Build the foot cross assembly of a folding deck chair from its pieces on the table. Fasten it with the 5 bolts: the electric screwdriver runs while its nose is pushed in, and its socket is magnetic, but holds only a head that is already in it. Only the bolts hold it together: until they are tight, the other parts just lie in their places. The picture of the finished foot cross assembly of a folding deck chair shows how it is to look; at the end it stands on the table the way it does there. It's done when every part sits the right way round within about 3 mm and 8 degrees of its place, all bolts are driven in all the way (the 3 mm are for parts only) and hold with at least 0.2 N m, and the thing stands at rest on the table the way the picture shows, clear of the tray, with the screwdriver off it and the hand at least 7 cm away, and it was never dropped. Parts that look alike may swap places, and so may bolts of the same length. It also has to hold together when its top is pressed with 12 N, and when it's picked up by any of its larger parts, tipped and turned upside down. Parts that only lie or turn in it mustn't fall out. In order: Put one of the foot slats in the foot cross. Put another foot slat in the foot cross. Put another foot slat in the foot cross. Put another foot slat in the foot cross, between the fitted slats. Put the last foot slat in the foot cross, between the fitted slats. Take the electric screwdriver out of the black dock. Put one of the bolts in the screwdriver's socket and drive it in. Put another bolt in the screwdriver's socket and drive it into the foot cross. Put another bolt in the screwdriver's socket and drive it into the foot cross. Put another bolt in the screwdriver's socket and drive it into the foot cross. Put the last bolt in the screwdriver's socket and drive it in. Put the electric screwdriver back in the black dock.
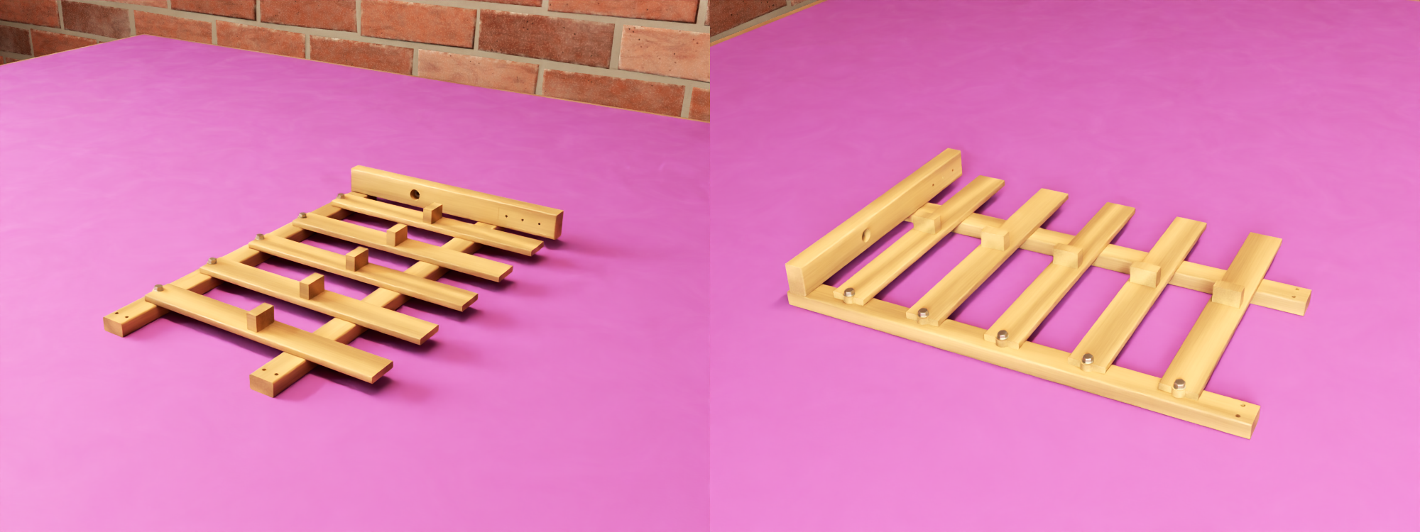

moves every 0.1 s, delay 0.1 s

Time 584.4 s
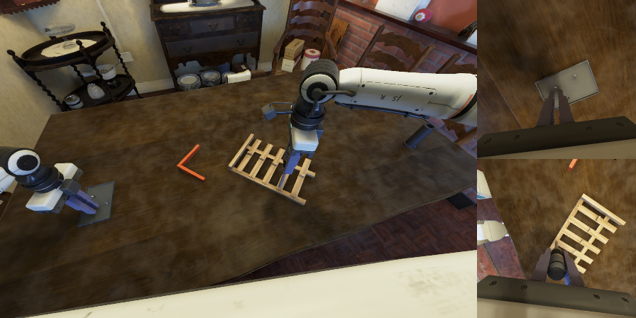C553 R534609325502600497512502599029e604537295 L378644307498600498495502600010e371567233 E493553

hold
hold
hold
hold
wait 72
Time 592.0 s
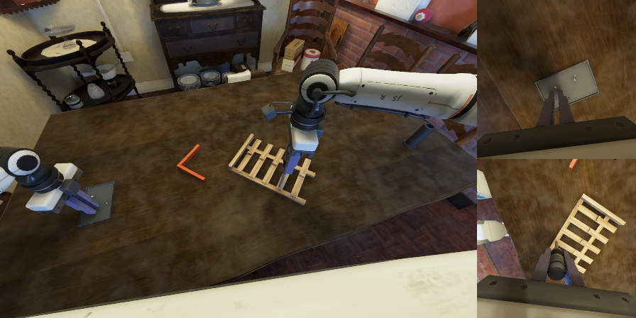C553 R534609325502600497512502599029e604537295 L378644307498600498495502600010e371567233 E493553

hold
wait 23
R500500500 L500502500
R500502499 L499505501500501500500
R500504499 L499507501
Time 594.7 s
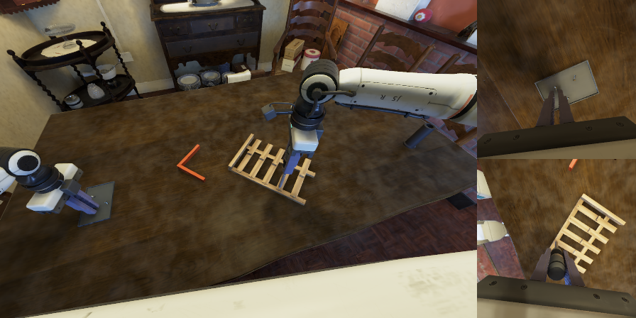C553 R534609325502600497512502599029e604537296 L377644307498600498495502600010e371567233 E493553

R500504500e500498500 L500507500
R500504500 L501506500
R500503500 L500504500
R500503499 L500503500
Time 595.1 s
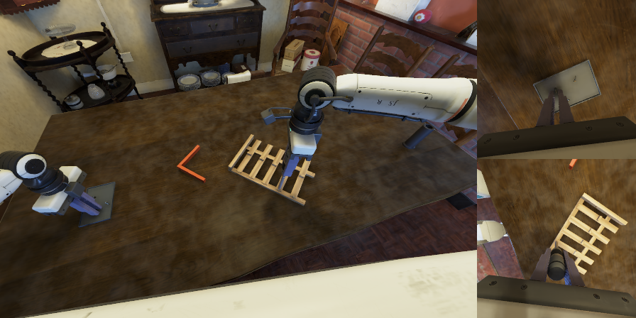C553 R534612325502600497512502599029e604538296 L378648308498600498496502600010e372569234 E493553

hold
hold
R500499500 L500501500500500500490
hold
hold
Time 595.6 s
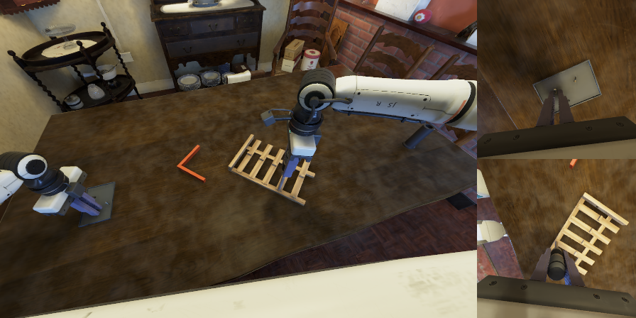C553 R534613324502600497512502599029e604538296 L377648308498600498496502600009e372569234 E493553

hold
hold
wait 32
R500501500 L500495500
R499504500 L500486500
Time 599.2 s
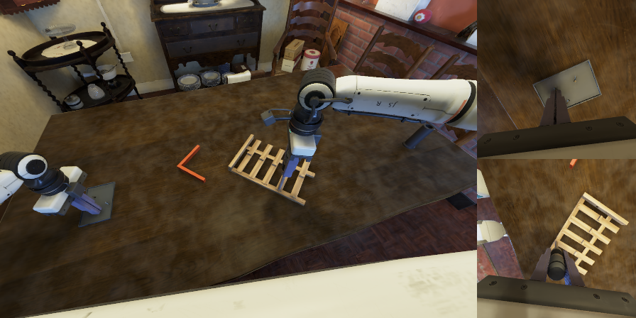C553 R534613325502600497512502599029e604538295 L377648308498600498496502600002e372569234 E493553

R499506500 L504475502503502500500
R500505500 L509468503506505501500
R500505500 L516472507511511502500
R500505500 L525481511517517503500
